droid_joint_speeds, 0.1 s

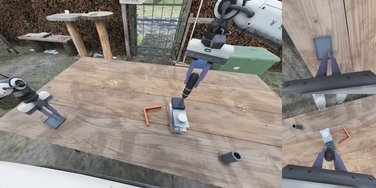R joints 100 31 -83 82 -82 103 -102, 513 -161 303, -1 0 -100, 42 91 0, 33. L joints 55 79 -76 64 -76 75 60, 369 587 40, -4 -20 -98, 98 -18 0, 14. Torso joints 376. Base. Head 9 47. Camera 149 12 585, 67 11 -73, 16 -99 0

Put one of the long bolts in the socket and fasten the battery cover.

[0.00, 0.00, 0.00, 0.00, 0.00, 0.00, 0.00, 1.00, 0.00, 0.00, 0.00, 0.00, 0.00, 0.00, 0.00, 0.89, 0.000, 0.000, 0.000, 0.00, 0.00, 0.00]
